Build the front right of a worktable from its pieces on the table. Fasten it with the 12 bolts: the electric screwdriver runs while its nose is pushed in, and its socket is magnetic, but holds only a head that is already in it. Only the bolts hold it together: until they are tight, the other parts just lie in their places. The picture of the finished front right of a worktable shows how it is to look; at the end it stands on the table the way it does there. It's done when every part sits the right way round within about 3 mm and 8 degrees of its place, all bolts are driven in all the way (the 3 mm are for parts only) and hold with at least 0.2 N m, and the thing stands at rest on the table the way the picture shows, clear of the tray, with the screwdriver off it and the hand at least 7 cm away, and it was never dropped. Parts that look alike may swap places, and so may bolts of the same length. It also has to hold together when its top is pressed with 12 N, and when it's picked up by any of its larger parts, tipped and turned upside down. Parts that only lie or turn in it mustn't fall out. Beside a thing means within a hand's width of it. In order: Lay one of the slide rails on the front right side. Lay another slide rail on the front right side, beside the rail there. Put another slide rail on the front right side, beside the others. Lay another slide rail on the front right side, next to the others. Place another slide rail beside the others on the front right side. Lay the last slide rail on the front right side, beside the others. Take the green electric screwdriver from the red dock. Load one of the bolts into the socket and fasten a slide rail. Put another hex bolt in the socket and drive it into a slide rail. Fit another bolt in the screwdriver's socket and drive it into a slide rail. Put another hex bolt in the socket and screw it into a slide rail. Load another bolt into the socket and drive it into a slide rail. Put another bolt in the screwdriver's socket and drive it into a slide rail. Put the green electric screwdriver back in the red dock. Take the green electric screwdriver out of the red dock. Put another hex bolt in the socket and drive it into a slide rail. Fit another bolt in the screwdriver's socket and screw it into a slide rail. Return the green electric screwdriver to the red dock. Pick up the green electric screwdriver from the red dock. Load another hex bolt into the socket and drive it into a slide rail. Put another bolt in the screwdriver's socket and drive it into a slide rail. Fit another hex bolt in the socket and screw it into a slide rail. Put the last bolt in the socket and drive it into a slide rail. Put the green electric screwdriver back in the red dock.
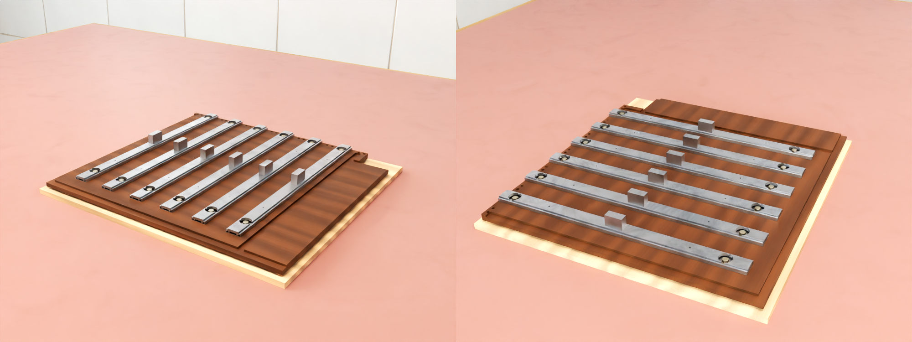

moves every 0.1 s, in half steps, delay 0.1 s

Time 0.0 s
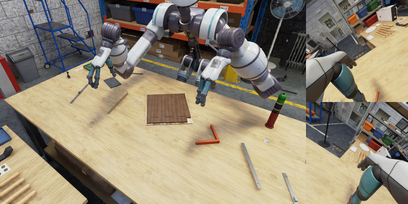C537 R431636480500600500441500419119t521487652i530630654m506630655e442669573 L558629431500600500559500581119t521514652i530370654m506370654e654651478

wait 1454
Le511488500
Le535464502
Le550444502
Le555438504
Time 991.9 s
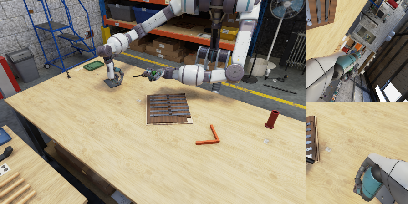C537 R437693578559571538459567439000t524550633i528565635m509554584e467633674 L487639526447418480539455580000t585384598i532444597m507450589e629662533

R543474464498502500500
R544474466
R544474466498500500500
R542472466498502500500
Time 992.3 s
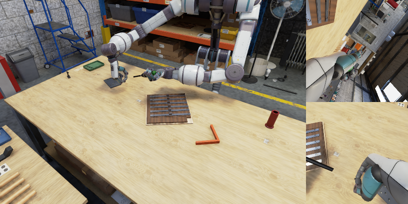C537 R446687570559572537458566438000t524550633i528565635m509554584e467634672 L487639526447418480539455580000t585384598i532444597m507450589e629662533

R540474467498502500500
R536476469
R533480474
R524484478
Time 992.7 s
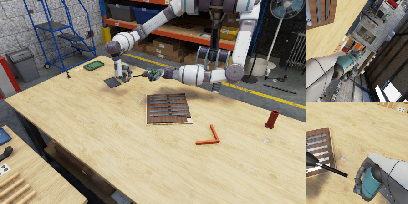C537 R454682563558573536457565438000t524550633i528565635m509554584e468636669 L487639526447418480539455580000t585384598i532444597m507450589e629662533

R517488484
hold
R502498500
hold
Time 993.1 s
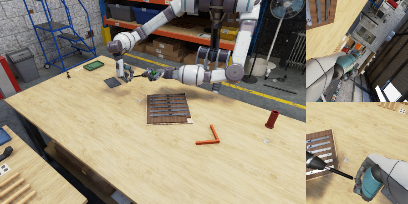C537 R457680560559573536457566438000t524550633i528565635m509554584e468636666 L487639526447418480539455580000t585384598i532444597m507450589e629662533

hold
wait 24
Rt500503499
hold
hold
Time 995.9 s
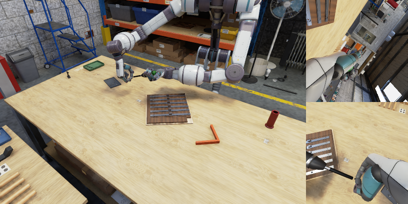C537 R457680560559572536457566438000t524550633i528565635m509554584e468636666 L487639526447418480539455580000t585384598i532444597m507450589e629662533

hold
hold
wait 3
R502498500497502503500
R503496497495504505500
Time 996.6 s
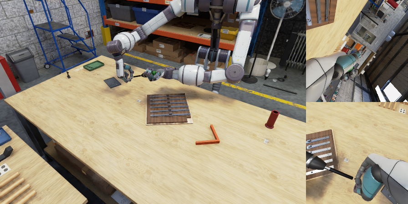C537 R457680560559573536457565438000t524550633i528565635m509554584e468636666 L487639526447418480539455580000t585384598i532444597m507450589e629662533

R503494497493504506500
R503494497493504506500t501502498
R504498499
R504500499
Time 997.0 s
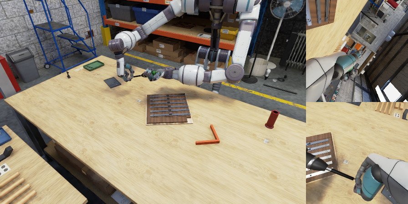C537 R458679560557577531453561436000t524550633i528565635m509554584e468636669 L487639526447418480539455580000t585384598i532444597m507450589e629662533

hold
R502498500502498498500
R502498500503498497500
R502498500503498497500
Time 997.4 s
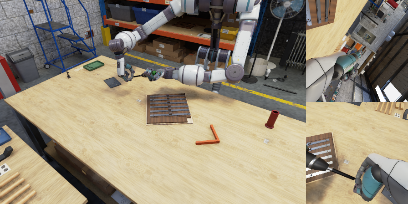C537 R458679559557576532454562436000t524550633i528565635m509554584e468636669 L487639526447418480539455580000t585384598i532444597m507450589e629662533

R502500500503498497500
R500498500
R500498498502498498500
R502498498503498497500
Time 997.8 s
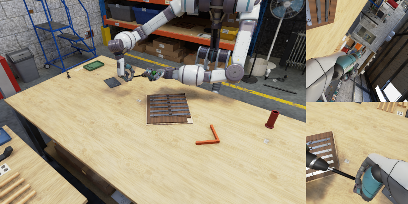C537 R458678560558574534455564437000t524550633i528565635m509554584e468636667 L487639526447418480539455580000t585384598i532444597m507450589e629662533

R502500500503498497500
R502500500503498497500
hold
R502500498502498498500
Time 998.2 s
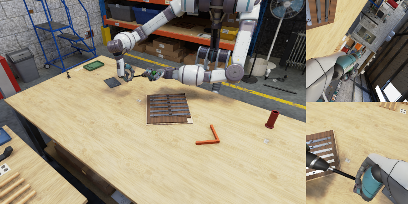C537 R459678559559572536458566438000t524550633i528565635m509554584e468637665 L487639526447418480539455580000t585384598i532444597m507450589e629662533

hold
R500500500
R500500502502500500500
hold
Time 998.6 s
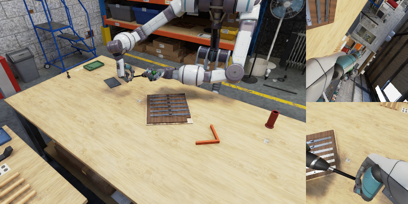C537 R459678559559571537459567438000t524550633i528565635m509554584e468637664 L487639526447418480539455580000t585384598i532444597m507450589e629662533

R500500500
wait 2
R502500500
hold
R502498500
hold
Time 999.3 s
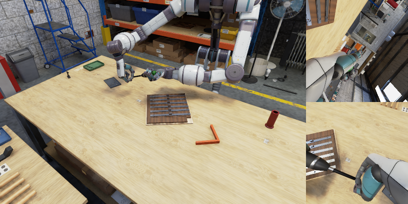C537 R459678559560571538459567439000t524550633i528565635m509554584e468637664 L487639526447418480539455580000t585384598i532444597m507450589e629662533

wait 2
R498500502
R495502505
R493504506
R493506506
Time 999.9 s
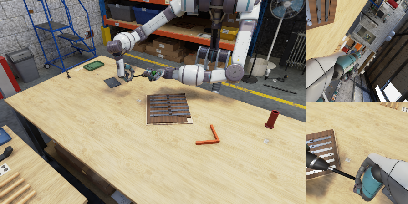C537 R458679560560571538459567439000t524550633i528565635m509554584e468636664 L487639526447418480539455580000t585384598i532444596m507450589e629662533

R493508506t500502499i500498499
R493506506
hold
Ri500499500
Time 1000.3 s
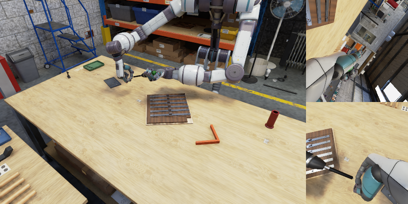C537 R457680561560571538459567439000t524550633i528564634m509554584e468636665 L487639526447418480539455580000t585384598i532444597m507450589e629662533

hold
hold
hold
hold
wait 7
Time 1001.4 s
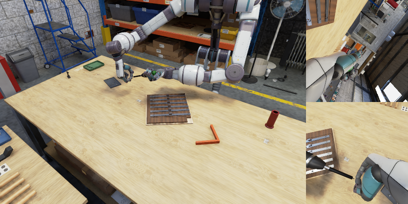C537 R457680561560571538459567439000t524550633i528564635m509554584e468636665 L487639526447418480539455580000t585384598i532444597m507450589e629662533

hold
hold
hold
hold
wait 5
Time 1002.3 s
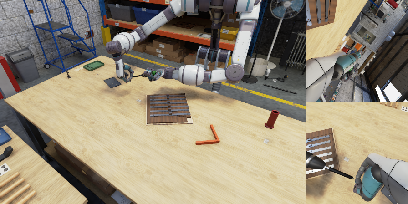C537 R457680561560571538459567439000t524550633i528564635m509554584e468636665 L487639526447418480539455580000t585384598i532444597m507450589e629662533

hold
hold
hold
hold
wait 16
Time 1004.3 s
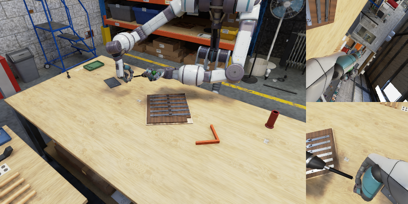C537 R457680561560571538459567439000t524550633i528564635m509554584e468636665 L487639526447418480539455580000t585384598i532444597m507450589e629662533

hold
hold
hold
hold
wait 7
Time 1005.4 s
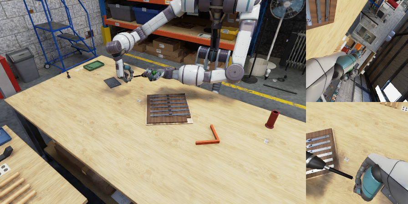C537 R457680561560571538459567439000t524550633i528564635m509554584e468636665 L487639526447418480539455580000t585384598i532444597m507450589e629662533

hold
hold
hold
hold
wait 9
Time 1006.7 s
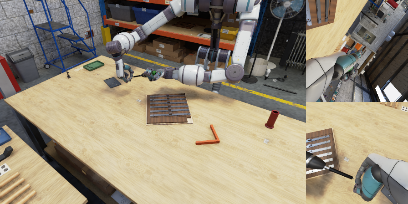C537 R457680561560571538459567439000t524550633i528564635m509554584e468636665 L487639526447418480539455580000t585384598i532444597m507450589e629662533

hold
hold
hold
hold
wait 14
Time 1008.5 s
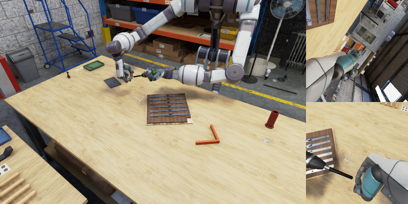C537 R457680561560571538459567439000t524550633i528564635m509554584e468636665 L487639526447418480539455580000t585384598i532444597m507450589e629662533

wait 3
R500500500
R497506503498498502500t500501500i500501500m500500501 L509498502497502497500
R495512507497496503500t500497500i499505500m500500503 L522500505490504492500
R514514499491490506500t500494501i499508501 L539502508485508487500
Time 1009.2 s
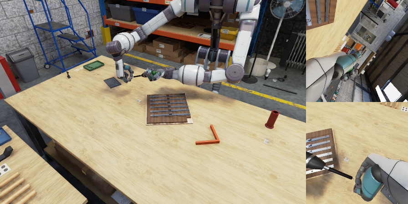C537 R456680561559571538459567438000t524550633i528565635m509554584e468636666 L487639527446418481539455581000t585384598i532444596m507450589e630661532

R540512487486482509500t500493501i499508501m500498505 L549502510480510484500m500499496
R559512479480476513500m500498505 L556502510475510481500
R566512475478474513500t500498500m500501506 L557504510473512479500
R568514473478472513500 L558504512471514478500e582458443
